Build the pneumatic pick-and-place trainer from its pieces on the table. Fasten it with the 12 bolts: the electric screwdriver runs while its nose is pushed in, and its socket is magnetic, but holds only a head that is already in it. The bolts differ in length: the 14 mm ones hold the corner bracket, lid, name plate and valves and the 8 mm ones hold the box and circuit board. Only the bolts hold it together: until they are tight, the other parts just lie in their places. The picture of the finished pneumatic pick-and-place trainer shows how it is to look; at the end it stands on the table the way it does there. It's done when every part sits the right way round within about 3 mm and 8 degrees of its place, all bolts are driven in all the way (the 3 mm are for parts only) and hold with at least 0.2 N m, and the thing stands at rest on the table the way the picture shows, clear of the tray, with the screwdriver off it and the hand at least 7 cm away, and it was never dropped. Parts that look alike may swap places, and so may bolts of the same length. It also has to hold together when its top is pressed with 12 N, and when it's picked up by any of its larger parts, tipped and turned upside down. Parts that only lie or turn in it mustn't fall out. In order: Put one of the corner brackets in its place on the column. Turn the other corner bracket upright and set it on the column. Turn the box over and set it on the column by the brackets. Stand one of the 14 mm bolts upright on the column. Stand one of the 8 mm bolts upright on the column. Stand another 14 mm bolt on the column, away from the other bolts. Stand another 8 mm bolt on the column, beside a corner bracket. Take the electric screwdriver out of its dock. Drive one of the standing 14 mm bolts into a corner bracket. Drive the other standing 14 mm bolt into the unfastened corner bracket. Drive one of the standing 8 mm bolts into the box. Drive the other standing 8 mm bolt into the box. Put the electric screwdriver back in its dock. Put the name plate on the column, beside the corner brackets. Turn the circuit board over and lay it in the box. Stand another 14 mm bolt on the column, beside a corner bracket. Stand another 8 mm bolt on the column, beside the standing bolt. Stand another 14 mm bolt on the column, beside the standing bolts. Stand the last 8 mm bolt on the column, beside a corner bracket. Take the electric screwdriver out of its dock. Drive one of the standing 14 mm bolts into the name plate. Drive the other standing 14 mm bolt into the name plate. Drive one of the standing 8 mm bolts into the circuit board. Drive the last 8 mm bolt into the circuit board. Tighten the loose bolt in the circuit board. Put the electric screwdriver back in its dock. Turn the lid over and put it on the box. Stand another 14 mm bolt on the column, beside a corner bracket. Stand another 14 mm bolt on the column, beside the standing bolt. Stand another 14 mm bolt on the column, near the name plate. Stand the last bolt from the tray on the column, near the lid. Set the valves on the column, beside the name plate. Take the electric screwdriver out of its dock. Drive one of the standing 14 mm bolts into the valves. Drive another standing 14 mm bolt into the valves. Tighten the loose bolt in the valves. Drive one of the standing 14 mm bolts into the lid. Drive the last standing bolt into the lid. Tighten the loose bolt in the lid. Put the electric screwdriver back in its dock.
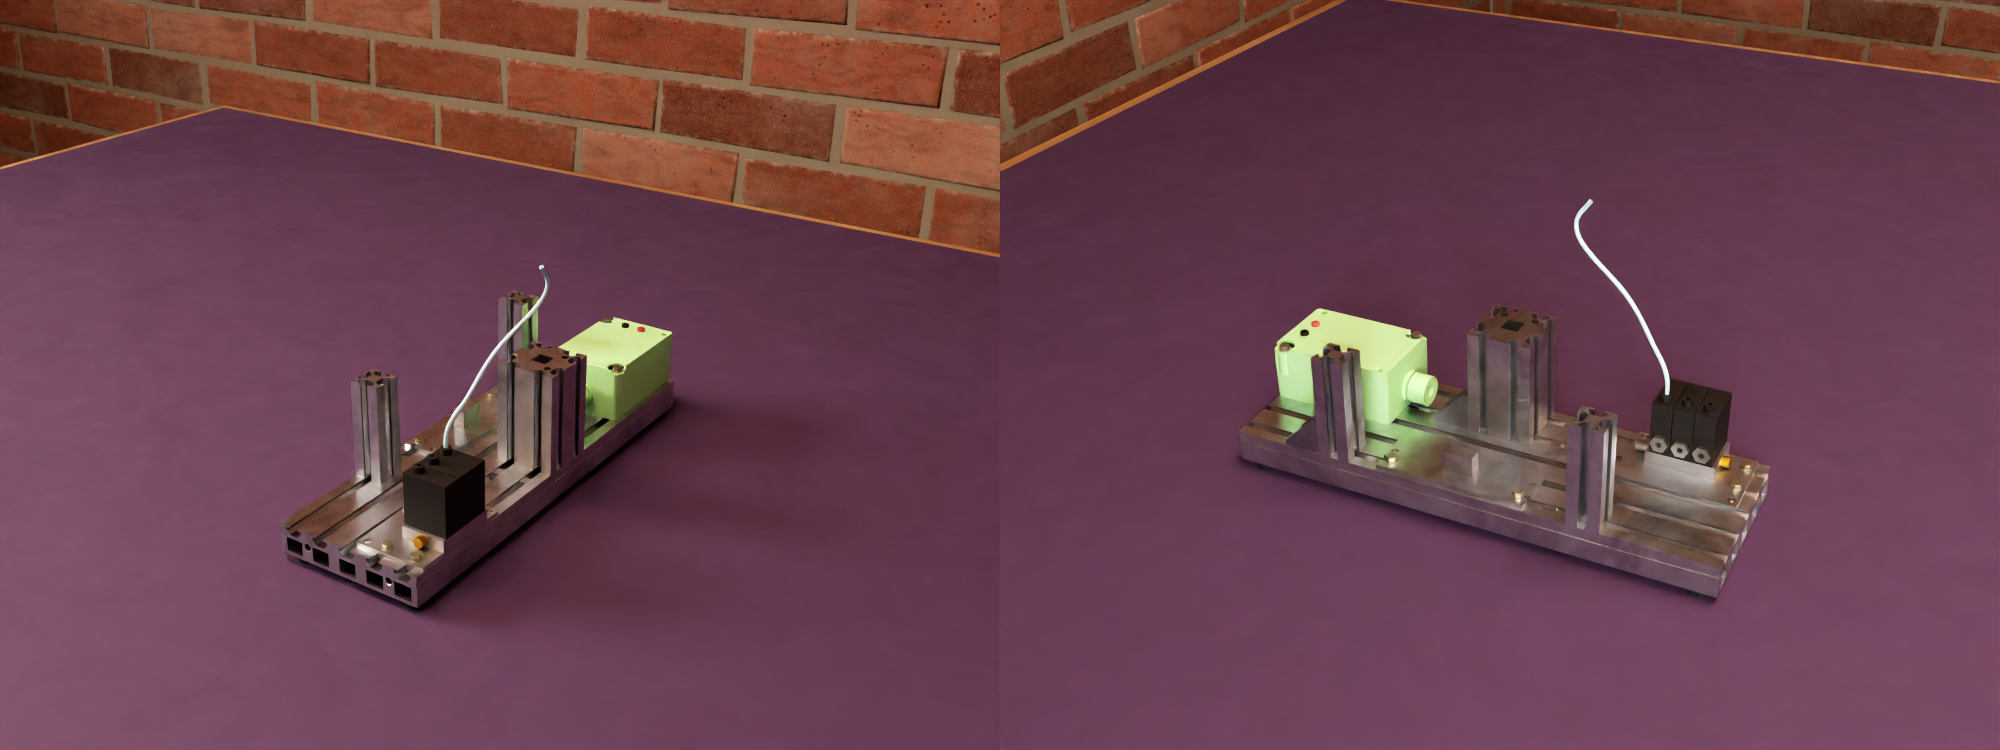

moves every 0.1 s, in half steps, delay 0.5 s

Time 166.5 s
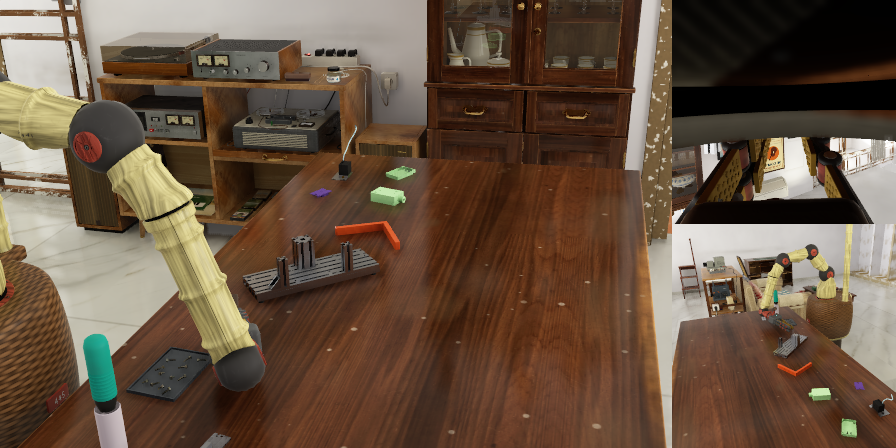C523 R441699595479527594402500478030e409587544

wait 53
R499490494
R501478484
R503468481494500498500
R502468489481500497500
R499474502464500493500
R495480511446498488500
R494482513433498485500
R495484516427498483500
R496486514426500485500
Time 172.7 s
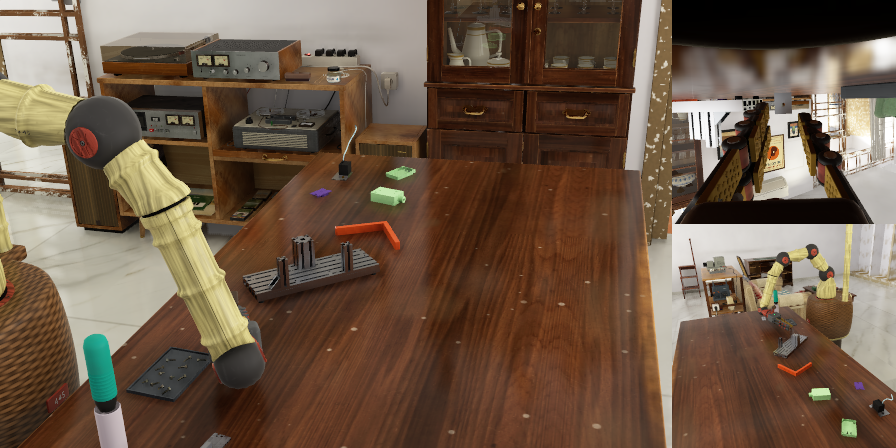C523 R441695592479530593402500479030e406580544

R496484514426500485500
R495484511427500483500
R494484513431500485500
R496486514437500487500e475454577
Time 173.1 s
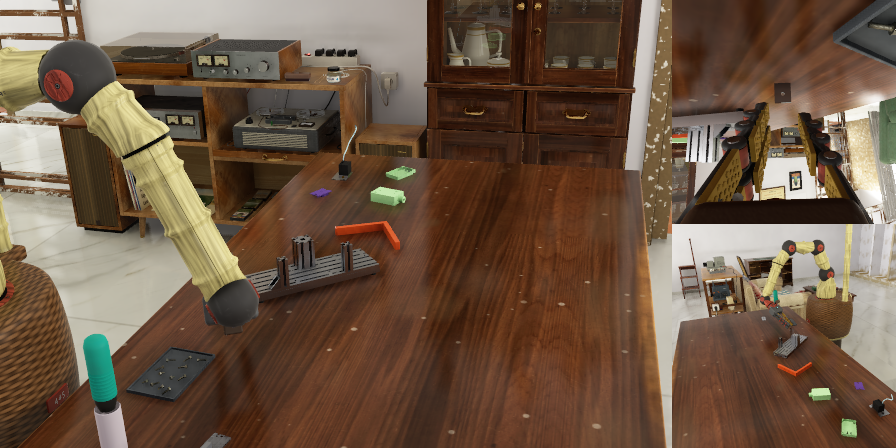C523 R440691594484570570402499478030e393556557

R497490522450500489500
R498494525463498490500
R493508514479498496500
R495512504
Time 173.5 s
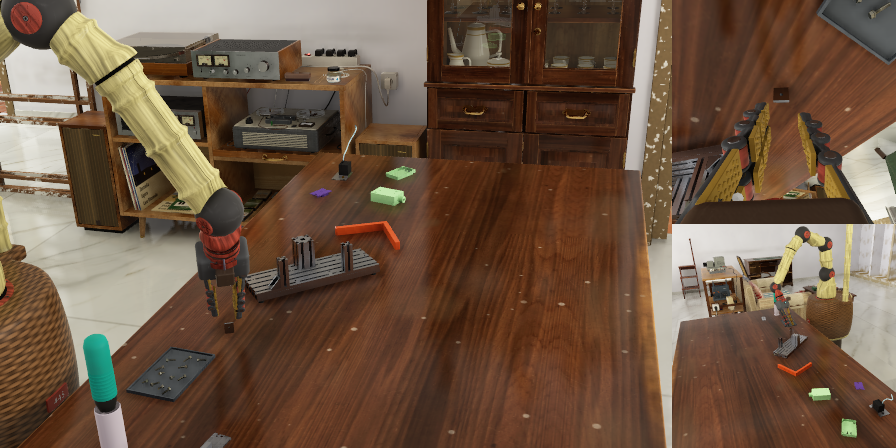C523 R439688597493596527402499479030e378539574

R495512497
hold
hold
hold
